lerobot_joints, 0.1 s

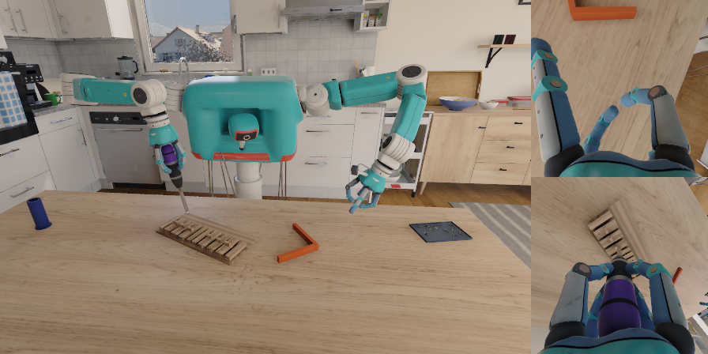R joints 90 59 -72 118 103 -81 -3, 388 -147 229, -2 15 -99, 17 97 15, 29, tips 0 -20 123, 20 0 122, 0 22 123, -22 0 122. L joints 34 104 -62 118 -56 49 -105, 309 404 87, 1 -48 -88, -34 -83 45, 9, tips 0 11 111, 96 0 109, 0 -11 111, -95 0 110. Torso joints 409. Base. Camera 1140 234 535, -91 -12 -40, -13 99 -2
{"right_j1.pos": 90.1, "right_j2.pos": 59.3, "right_j3.pos": -71.8, "right_j4.pos": 117.9, "right_j5.pos": 103.4, "right_j6.pos": -80.5, "right_j7.pos": -2.7, "right_grip.pos": 23, "right_thumb_x.pos": 0.0, "right_thumb_y.pos": -20.3, "right_thumb_z.pos": 122.7, "right_index_x.pos": 20.4, "right_index_y.pos": 0.0, "right_index_z.pos": 122.1, "right_middle_x.pos": 0.0, "right_middle_y.pos": 22.0, "right_middle_z.pos": 122.5, "right_ring_x.pos": -21.9, "right_ring_y.pos": 0.0, "right_ring_z.pos": 122.4, "left_j1.pos": 34.3, "left_j2.pos": 103.9, "left_j3.pos": -61.8, "left_j4.pos": 117.8, "left_j5.pos": -55.7, "left_j6.pos": 48.6, "left_j7.pos": -104.8, "left_grip.pos": 7, "left_thumb_x.pos": 0.0, "left_thumb_y.pos": 11.3, "left_thumb_z.pos": 111.2, "left_index_x.pos": 96.1, "left_index_y.pos": 0.0, "left_index_z.pos": 108.7, "left_middle_x.pos": 0.0, "left_middle_y.pos": -11.5, "left_middle_z.pos": 110.9, "left_ring_x.pos": -94.7, "left_ring_y.pos": 0.0, "left_ring_z.pos": 109.9, "t1.pos": 409.0, "forward.pos": 0.0, "left.pos": 0.0, "turn_left.pos": 0.0}

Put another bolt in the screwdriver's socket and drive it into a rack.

{"right_j1.pos": 91.1, "right_j2.pos": 59.5, "right_j3.pos": -74.0, "right_j4.pos": 116.5, "right_j5.pos": 101.8, "right_j6.pos": -85.3, "right_j7.pos": -4.1, "right_grip.pos": 11, "right_thumb_x.pos": -2.0, "right_thumb_y.pos": 2.4, "right_thumb_z.pos": 109.8, "right_index_x.pos": -1.6, "right_index_y.pos": -7.0, "right_index_z.pos": 110.1, "right_middle_x.pos": -10.0, "right_middle_y.pos": -5.0, "right_middle_z.pos": 107.5, "right_ring_x.pos": 12.0, "right_ring_y.pos": -6.0, "right_ring_z.pos": 100.4, "left_j1.pos": 33.7, "left_j2.pos": 105.9, "left_j3.pos": -62.9, "left_j4.pos": 114.8, "left_j5.pos": -58.5, "left_j6.pos": 50.0, "left_j7.pos": -92.0, "left_grip.pos": 7, "left_thumb_x.pos": 0.0, "left_thumb_y.pos": 11.2, "left_thumb_z.pos": 111.2, "left_index_x.pos": 96.1, "left_index_y.pos": 0.0, "left_index_z.pos": 108.1, "left_middle_x.pos": 0.0, "left_middle_y.pos": -12.1, "left_middle_z.pos": 110.7, "left_ring_x.pos": -96.6, "left_ring_y.pos": 0.0, "left_ring_z.pos": 108.1, "t1.pos": 409.1, "forward.pos": 0.1, "left.pos": 0.0, "turn_left.pos": 0.0}
